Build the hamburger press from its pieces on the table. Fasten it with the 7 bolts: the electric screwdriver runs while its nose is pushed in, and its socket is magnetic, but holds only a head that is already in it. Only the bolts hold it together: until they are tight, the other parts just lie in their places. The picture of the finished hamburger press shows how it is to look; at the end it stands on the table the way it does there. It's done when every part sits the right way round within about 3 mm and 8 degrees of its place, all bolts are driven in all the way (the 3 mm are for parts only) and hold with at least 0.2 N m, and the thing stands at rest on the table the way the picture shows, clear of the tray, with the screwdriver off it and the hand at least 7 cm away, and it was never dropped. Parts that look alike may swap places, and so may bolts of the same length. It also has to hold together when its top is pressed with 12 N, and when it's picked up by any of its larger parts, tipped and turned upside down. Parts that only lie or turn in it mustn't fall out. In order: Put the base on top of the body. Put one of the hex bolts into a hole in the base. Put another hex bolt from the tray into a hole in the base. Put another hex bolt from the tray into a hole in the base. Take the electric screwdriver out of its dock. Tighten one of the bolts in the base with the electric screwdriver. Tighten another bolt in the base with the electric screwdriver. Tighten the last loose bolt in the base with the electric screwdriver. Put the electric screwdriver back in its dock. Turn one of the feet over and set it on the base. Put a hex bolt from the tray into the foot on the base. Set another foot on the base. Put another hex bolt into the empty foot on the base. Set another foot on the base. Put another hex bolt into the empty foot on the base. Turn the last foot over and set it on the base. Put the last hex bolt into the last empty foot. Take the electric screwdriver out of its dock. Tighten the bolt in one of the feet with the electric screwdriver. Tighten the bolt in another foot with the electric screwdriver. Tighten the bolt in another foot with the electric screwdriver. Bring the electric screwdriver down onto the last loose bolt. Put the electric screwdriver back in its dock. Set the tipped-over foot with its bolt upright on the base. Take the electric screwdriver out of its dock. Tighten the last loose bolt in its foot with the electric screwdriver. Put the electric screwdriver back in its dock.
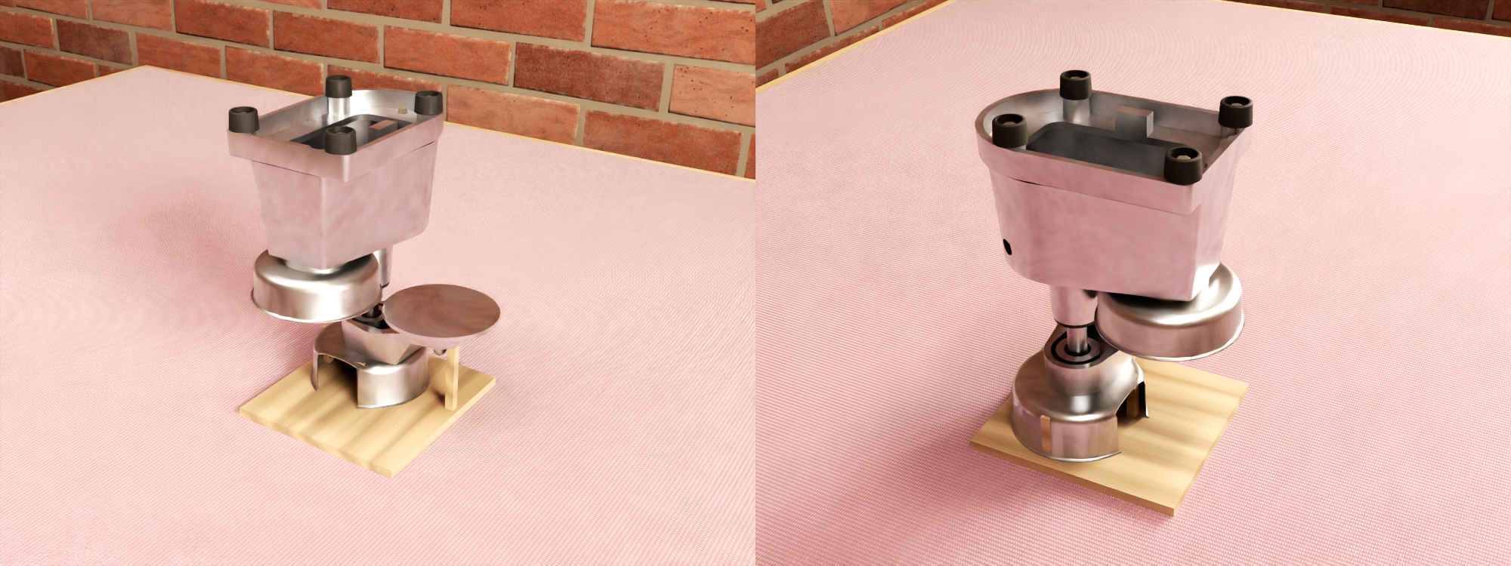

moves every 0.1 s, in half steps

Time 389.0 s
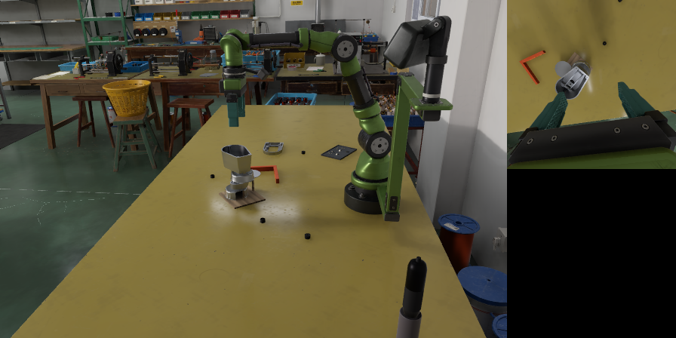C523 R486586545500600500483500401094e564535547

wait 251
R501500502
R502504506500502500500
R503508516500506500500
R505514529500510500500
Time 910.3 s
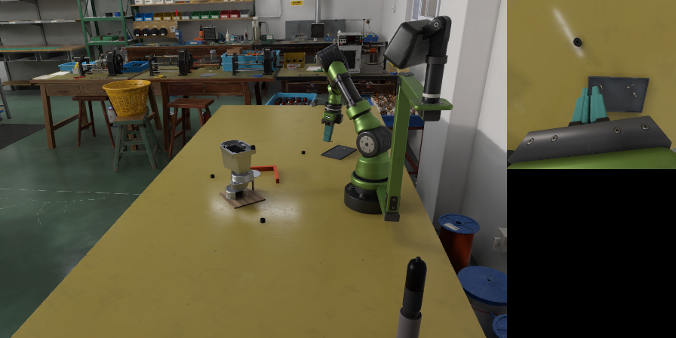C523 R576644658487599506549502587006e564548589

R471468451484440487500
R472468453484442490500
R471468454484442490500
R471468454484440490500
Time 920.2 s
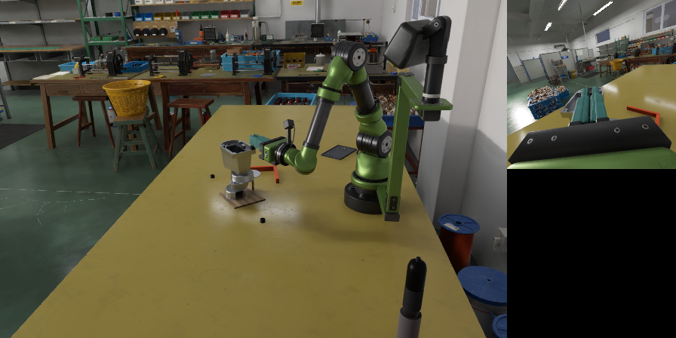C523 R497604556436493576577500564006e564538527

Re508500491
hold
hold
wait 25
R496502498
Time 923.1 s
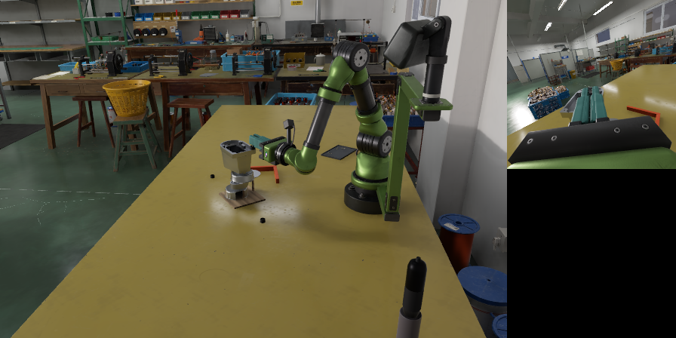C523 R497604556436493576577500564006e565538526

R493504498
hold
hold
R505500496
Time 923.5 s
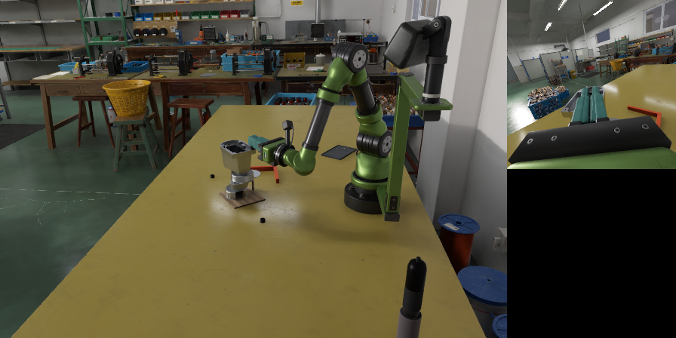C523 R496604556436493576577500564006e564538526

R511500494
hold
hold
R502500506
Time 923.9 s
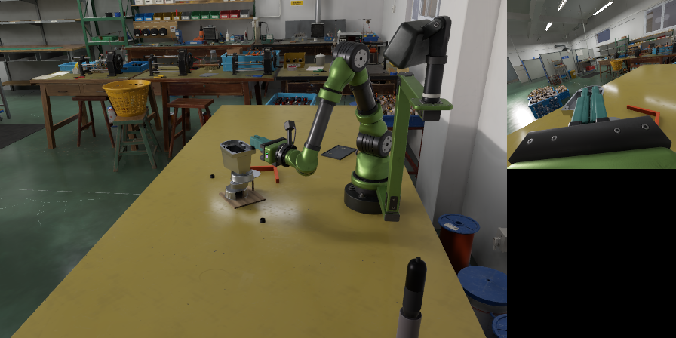C523 R497604555436493576577500564006e565538525

R506500511
hold
R500500503
R494500502
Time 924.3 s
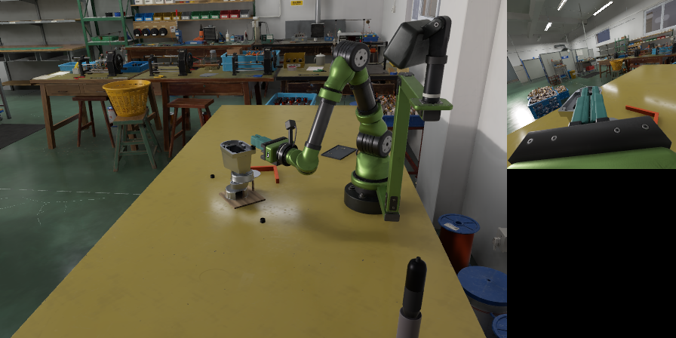C523 R498604557436493576577500564006e565538526

R489500506
hold
hold
R501500494
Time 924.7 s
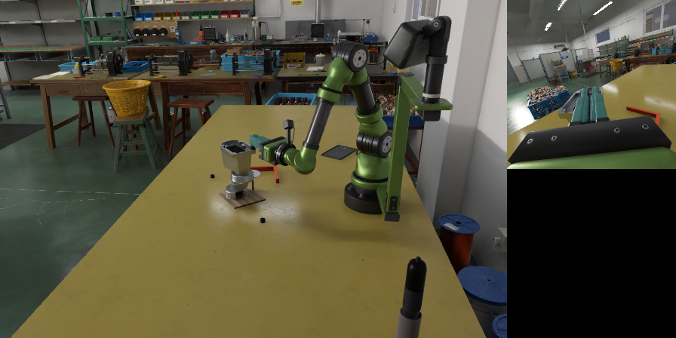C523 R497604557436493576577500564006e565538526

R501500492
R502500493
hold
hold
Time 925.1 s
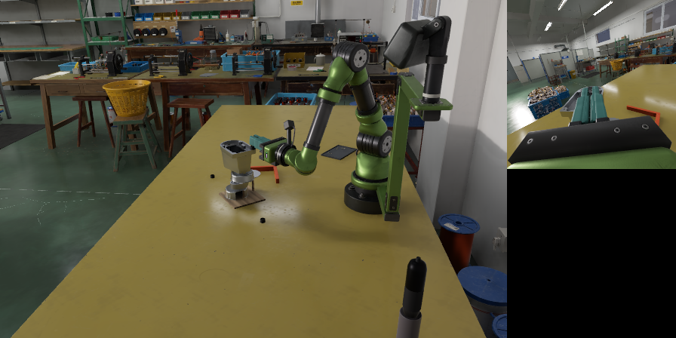C523 R497604556436493576577500564006e565538526

R500502500
R500504500
R500506500
R500506500
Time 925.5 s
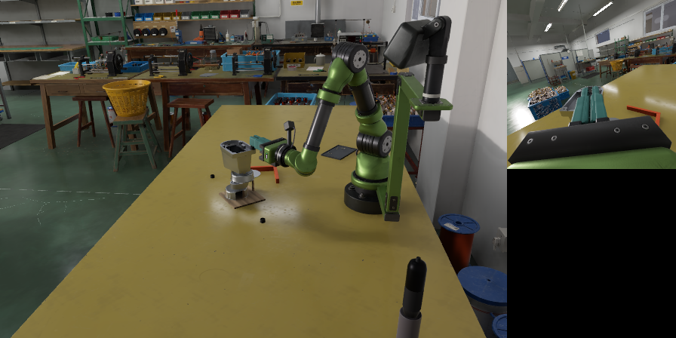C523 R497604556436492576577500564006e564539525

R498508501
hold
hold
hold
hold
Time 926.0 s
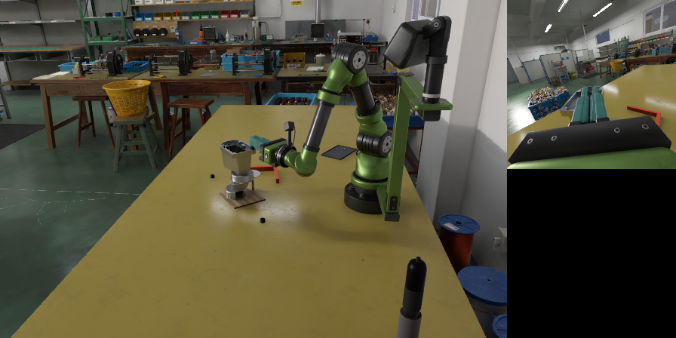C523 R497605556436492576577501564006e564539525

Re512502483
hold
hold
hold
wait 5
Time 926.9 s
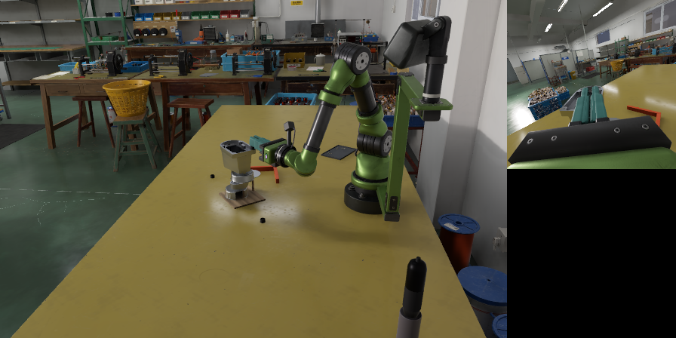C523 R497605556436492576577500564006e565539523

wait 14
R500504500
R500500500
R500498500
hold
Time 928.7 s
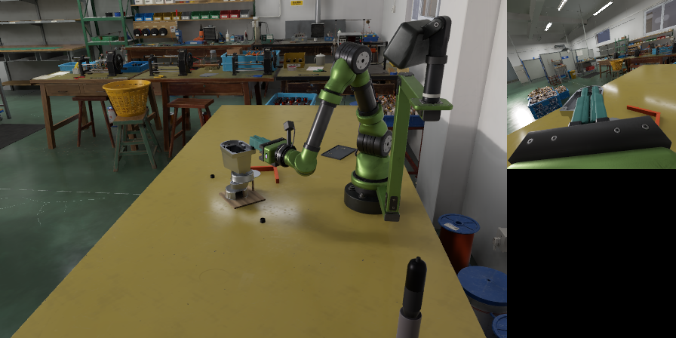C523 R497605556436492576577500564006e566539523

hold
R494500499
R492500499
hold
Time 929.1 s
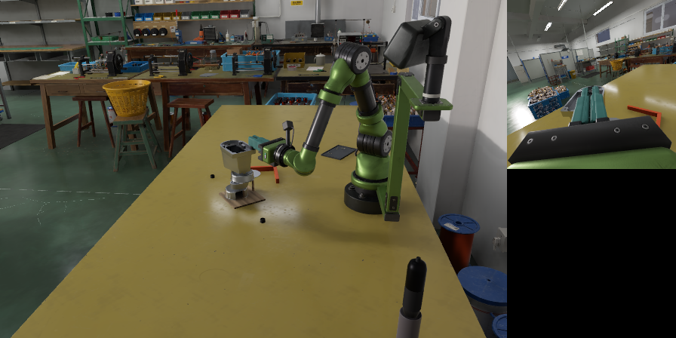C523 R496604556436493576577500564006e565539523

R502500499
R508500494
R511500494
hold
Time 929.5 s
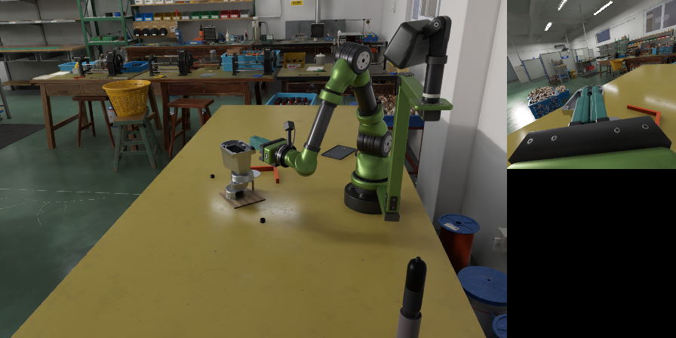C523 R497604555436493576577500564006e566539523

R503500503
R503500507
R505498509
hold
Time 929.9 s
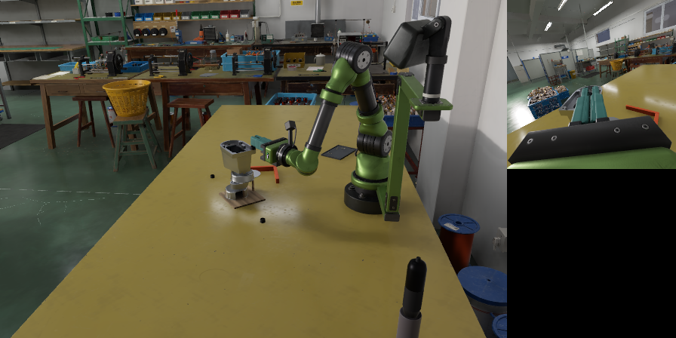C523 R498604556436493576577500564006e566538523

R497500503
R491502505
R491500505
hold
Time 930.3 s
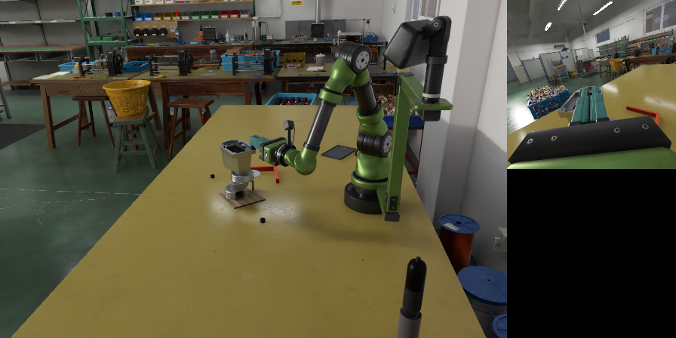C523 R497604557436493576577500564006e566539523

hold
R501500494
R502500493
R502500496
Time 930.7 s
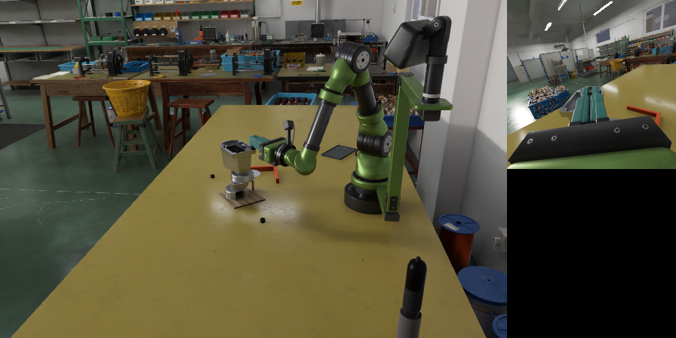C523 R497604557436493576577500564006e566539523

R502502499
hold
R500504500
R500506500
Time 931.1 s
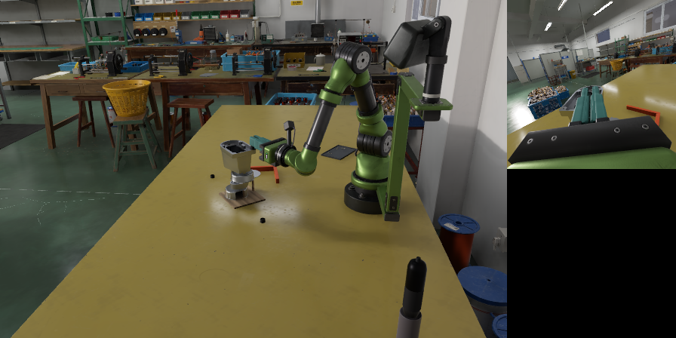C523 R497605556436493576577500564006e566539523

R500506500
R500504500
hold
hold
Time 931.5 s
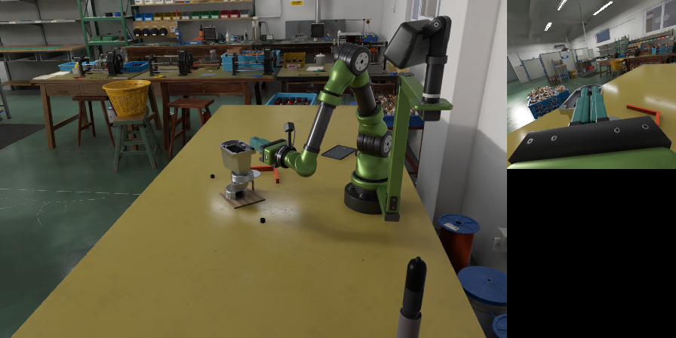C523 R497606556436493576577500564006e565539522

hold
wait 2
Re509502485
hold
hold
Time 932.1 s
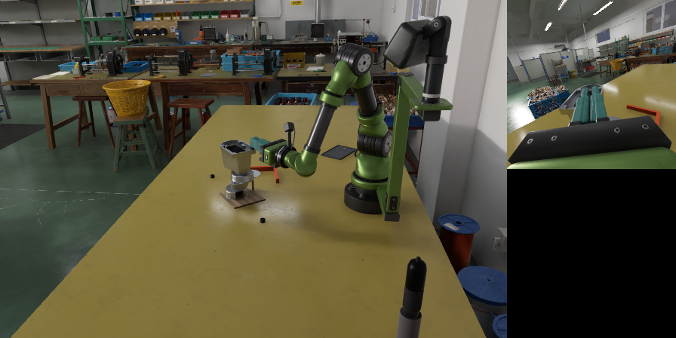C523 R497606556436493576577500564006e566540520

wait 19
R500500500500500500515
R500500500500500500507
hold
hold
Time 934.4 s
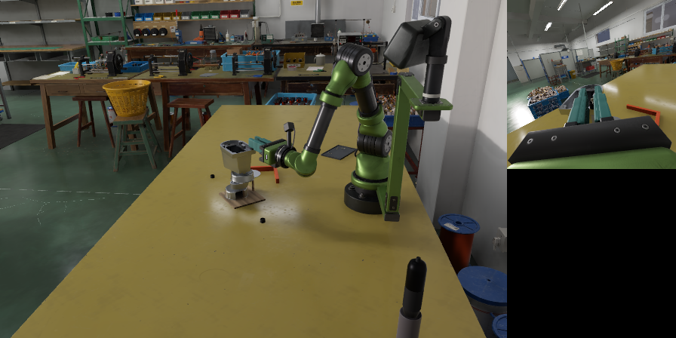C523 R497606556436493576577500564013e566540521

hold
hold
hold
hold
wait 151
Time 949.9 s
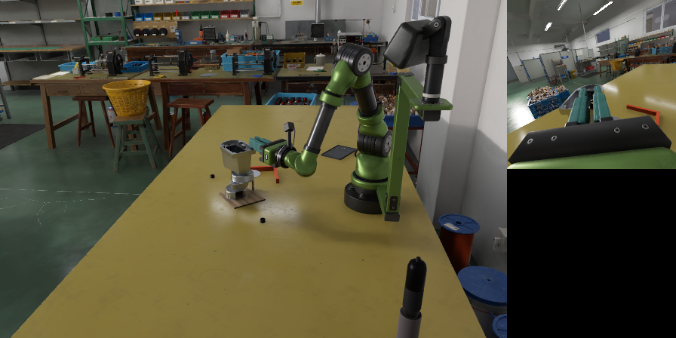C523 R497606556436493576577500564013e566540521

R500496500
R500492500
R500488500e502492519
R498484501499502498500
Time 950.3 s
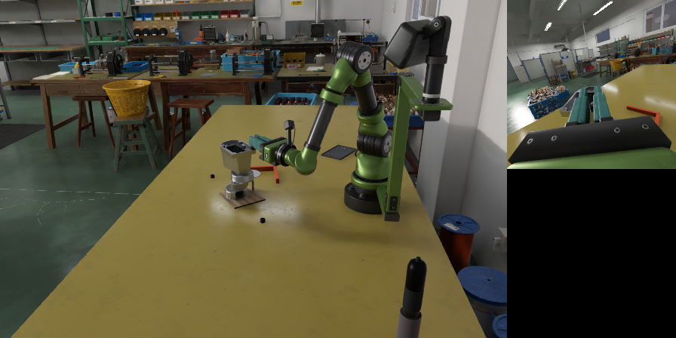C523 R497604556436493577577500564013e567539523

R497478505497504500527
R493472513493510501500e510486531
R488470523486520501500
R485470533480528504500
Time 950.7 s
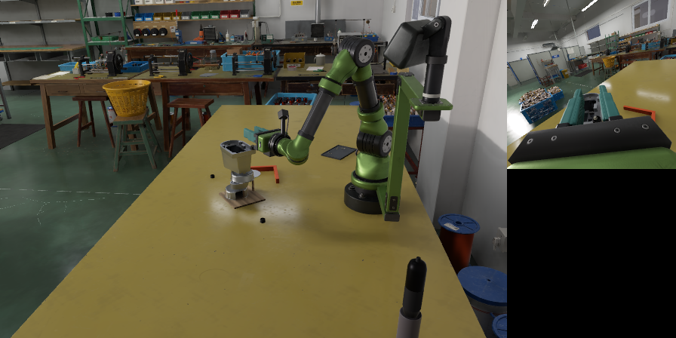C523 R495598560445499584584505555037e569536529

R483472539475534505500
R482474548470542504500
R480478552465546508500
R477486552462548510500
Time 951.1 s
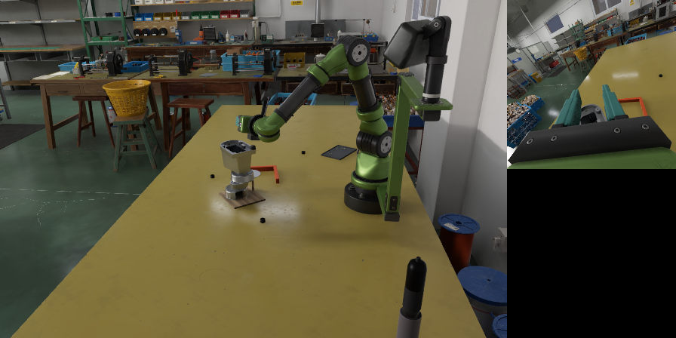C523 R491592571475520595596520522040e567535533

R476496550460548511500
R475508546462546513500
R474516544461544516500
R473526543461544519500
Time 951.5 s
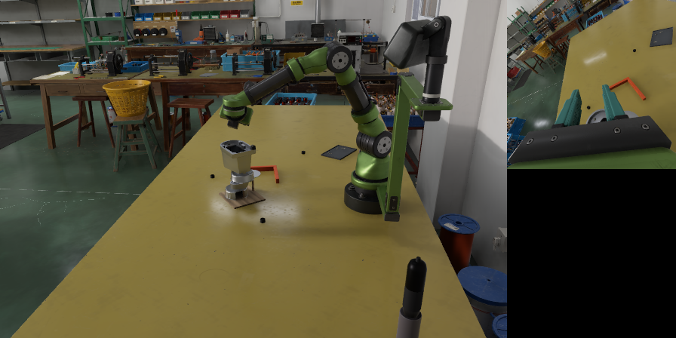C523 R485595581505547588593530479040e557540535

R473532543461544521500
R473540540462544523500
R470546540463542525500
R467554539463542527500
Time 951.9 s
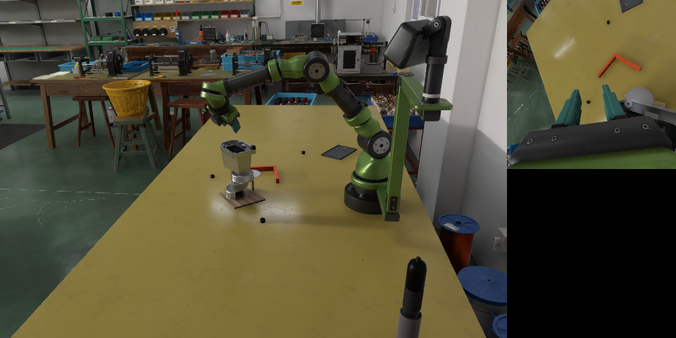C523 R478604590520572566573533441040e544547542

R468560536464542529500
R466568535465542530500
R465574536467542532500
R465578536469542535500
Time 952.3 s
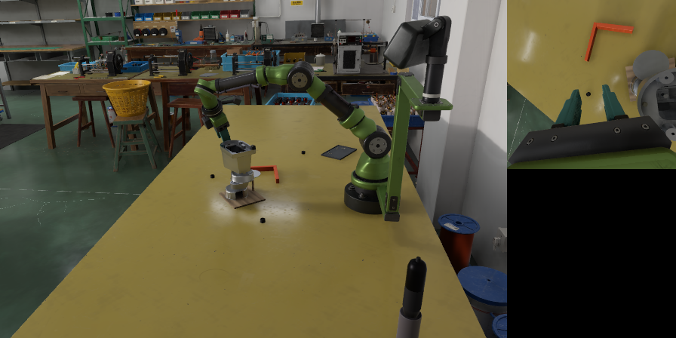C523 R471620598518591537541527413040e535555554

R465584533471542534500
R464588532472540535500
R462590533475538536500
R468586531475536533500
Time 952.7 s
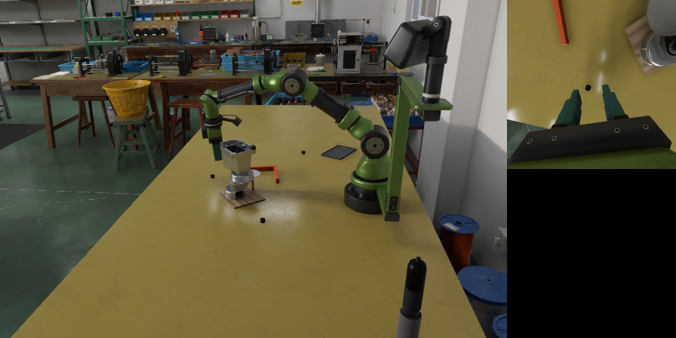C523 R463639606501599514507514401040e532562567

R471578528478532530500
R476564524485528525500
R482552519488522520500
R490538513493514513500
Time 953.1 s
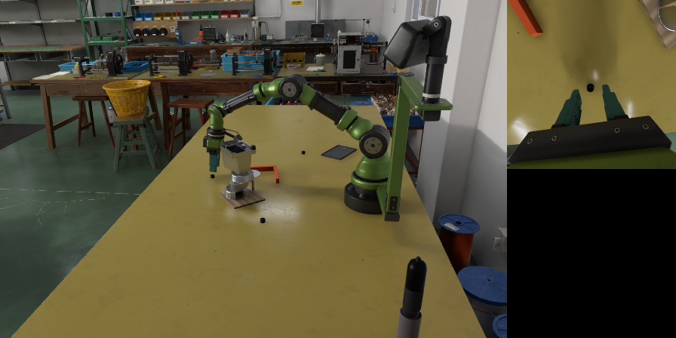C523 R458652611486599503485501401040e532568576

R495524507496508508500
R497512503
R498504501500500503500
hold
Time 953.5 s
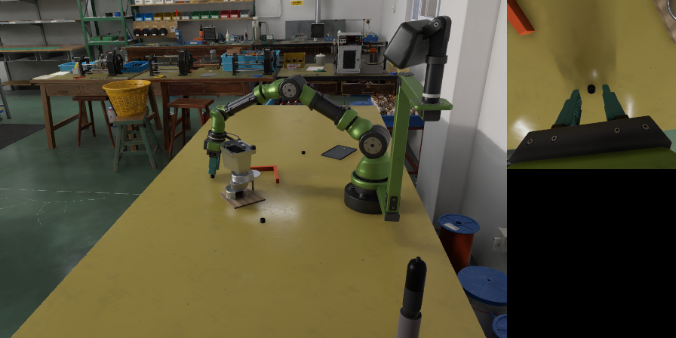C523 R458654611483598503483500401040e532569577

R502498499500500500500
hold
R500500500
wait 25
R500500500500500500488
R498502501
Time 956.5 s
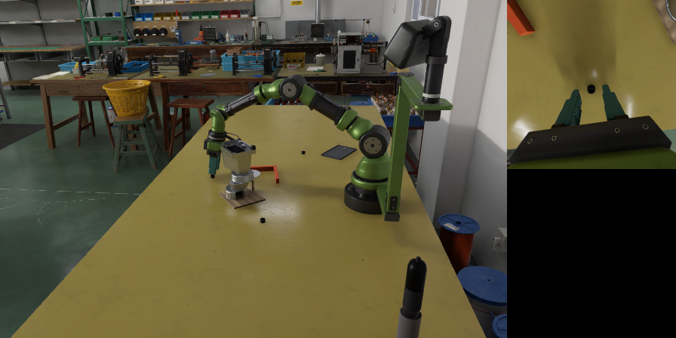C523 R458654611483598503483500401040e532568577

R496504501
R493506501
R488508502
R488512504
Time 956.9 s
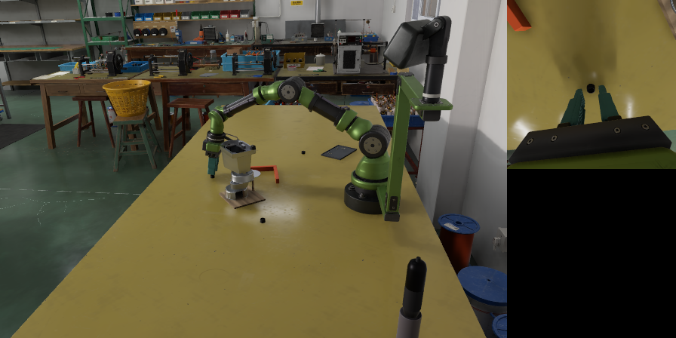C523 R456656612483598503483500401028e531571578

R490514503
R491514502
R496516501
R498514501
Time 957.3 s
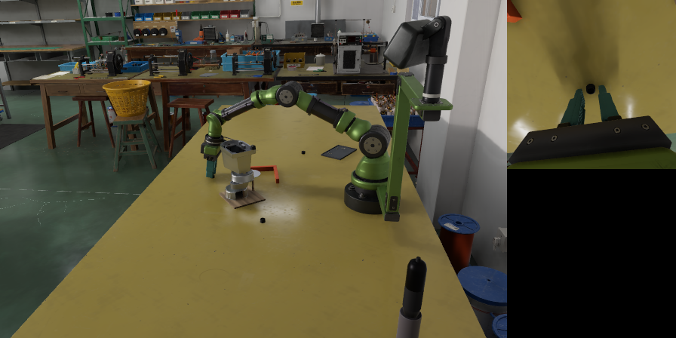C523 R454659612483599503483500401028e529574578

R500512500
R500508500
R500506500
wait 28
R500502500
R500500500
R500498500
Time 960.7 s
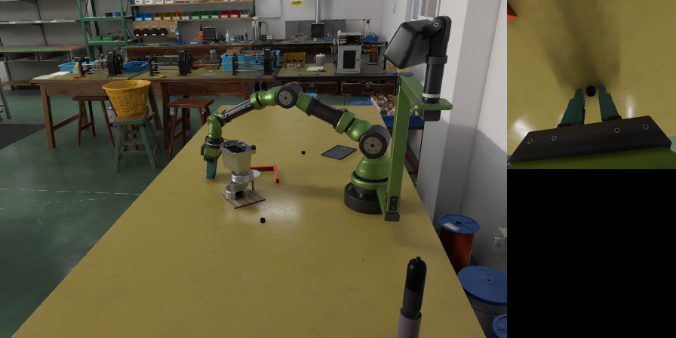C523 R454660612483599503483500401028e529575578

R500496500
hold
R500500500500500500472
hold
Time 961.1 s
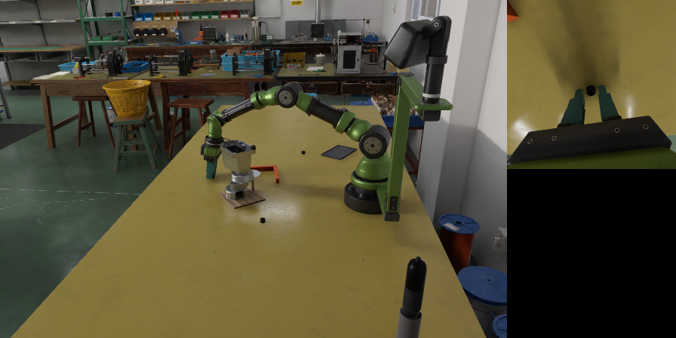C523 R454660612483598503483500401028e529575578

hold
hold
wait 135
R500498500
R500496500
